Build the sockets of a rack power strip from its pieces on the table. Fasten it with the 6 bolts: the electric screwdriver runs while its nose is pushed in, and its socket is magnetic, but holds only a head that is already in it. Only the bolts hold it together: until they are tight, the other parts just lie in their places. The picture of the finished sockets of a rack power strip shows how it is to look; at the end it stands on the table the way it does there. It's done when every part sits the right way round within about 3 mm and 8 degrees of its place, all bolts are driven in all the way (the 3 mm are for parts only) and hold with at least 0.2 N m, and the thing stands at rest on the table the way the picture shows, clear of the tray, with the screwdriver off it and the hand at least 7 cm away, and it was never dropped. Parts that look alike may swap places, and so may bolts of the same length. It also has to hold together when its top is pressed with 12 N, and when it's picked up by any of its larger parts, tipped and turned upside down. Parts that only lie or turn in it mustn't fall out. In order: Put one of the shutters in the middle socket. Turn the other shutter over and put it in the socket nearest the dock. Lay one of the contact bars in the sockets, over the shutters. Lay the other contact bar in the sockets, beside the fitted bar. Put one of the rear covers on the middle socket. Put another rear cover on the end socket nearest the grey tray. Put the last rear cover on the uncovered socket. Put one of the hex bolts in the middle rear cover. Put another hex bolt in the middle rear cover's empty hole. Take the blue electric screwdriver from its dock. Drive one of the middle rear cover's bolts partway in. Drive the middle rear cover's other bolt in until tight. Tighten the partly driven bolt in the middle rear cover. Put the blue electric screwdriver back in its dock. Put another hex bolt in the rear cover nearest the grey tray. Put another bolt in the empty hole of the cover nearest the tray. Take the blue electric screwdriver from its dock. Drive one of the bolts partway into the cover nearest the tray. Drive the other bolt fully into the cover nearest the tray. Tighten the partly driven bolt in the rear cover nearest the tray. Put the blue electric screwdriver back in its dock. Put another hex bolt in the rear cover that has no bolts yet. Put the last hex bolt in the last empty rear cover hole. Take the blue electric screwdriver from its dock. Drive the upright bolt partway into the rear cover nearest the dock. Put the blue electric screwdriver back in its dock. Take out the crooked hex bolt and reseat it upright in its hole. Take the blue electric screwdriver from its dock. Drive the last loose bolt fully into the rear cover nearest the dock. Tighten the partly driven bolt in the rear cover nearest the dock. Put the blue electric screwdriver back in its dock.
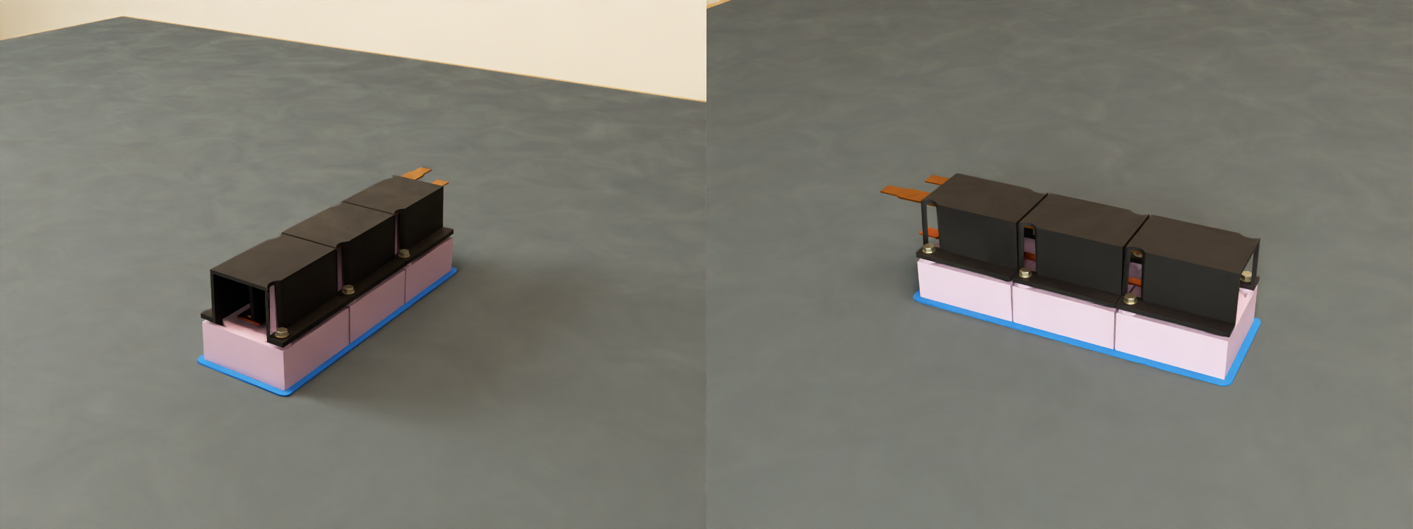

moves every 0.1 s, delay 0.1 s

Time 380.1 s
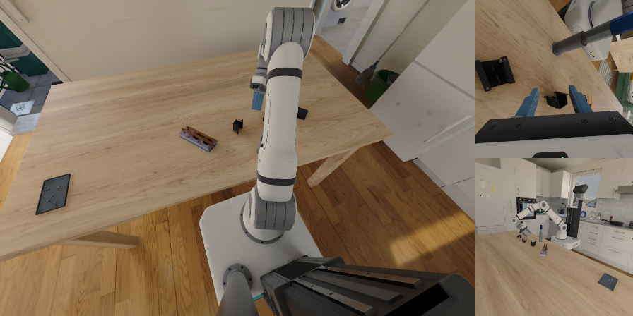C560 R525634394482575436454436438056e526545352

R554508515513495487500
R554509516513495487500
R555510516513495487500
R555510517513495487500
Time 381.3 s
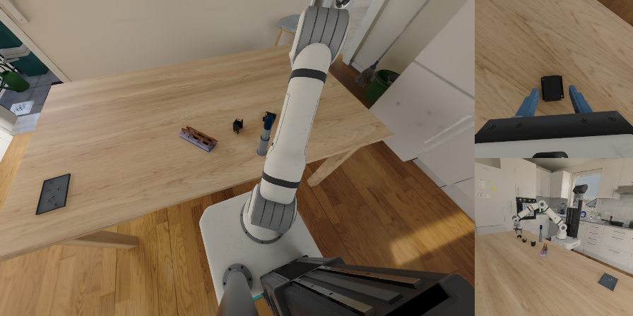C560 R585645412532593480451498413056e542544348

hold
R499500500
hold
hold
hold
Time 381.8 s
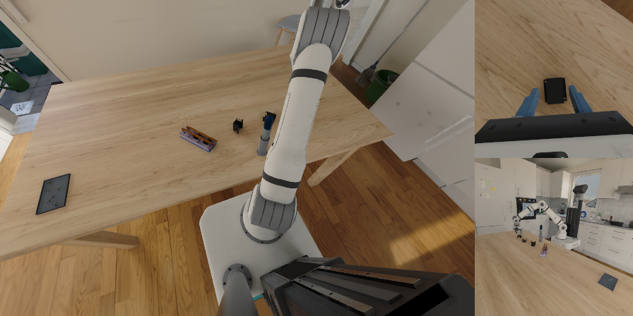C560 R586646412533593481451500413056e542544348

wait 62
R500501500502500502500
R500503500503500506500
R500504499505500511500
R500506499507500514500
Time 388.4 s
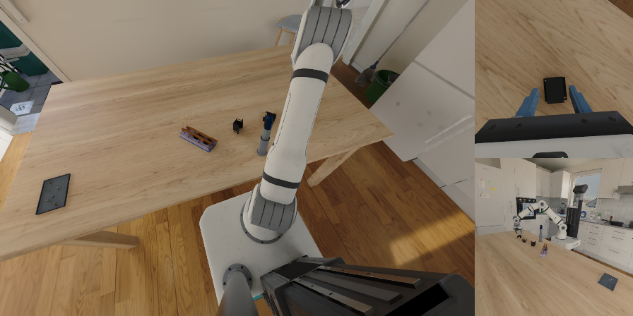C560 R586646412529594483451500413056e543543348

R500507500509500516500
R499507501509500516500
R500508501508500514500
R500509500506500511500
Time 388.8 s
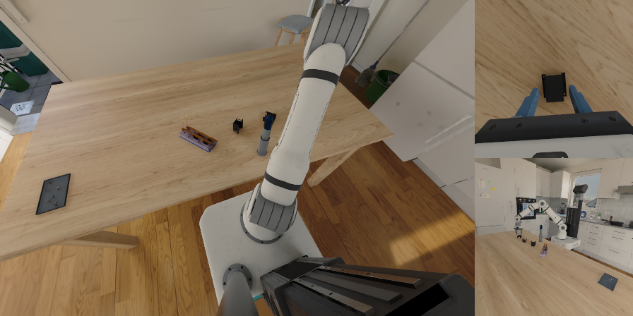C560 R586649412508599494452499413056e549542344

R500512500503500507500
R499513500
R499513500501500501500
R500511499
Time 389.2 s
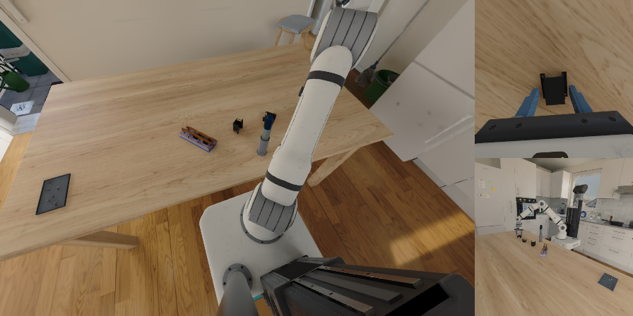C560 R586654412497600500452498412056e552543344

R500508499
R500504500
R500501500
hold
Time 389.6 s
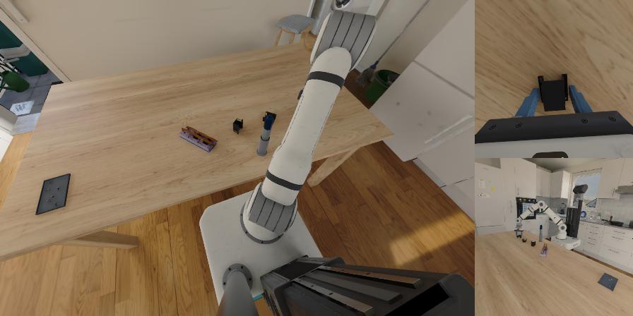C560 R586658412497600500452499412056e553544345

R500500500500500500495
hold
hold
R500499500500500500495
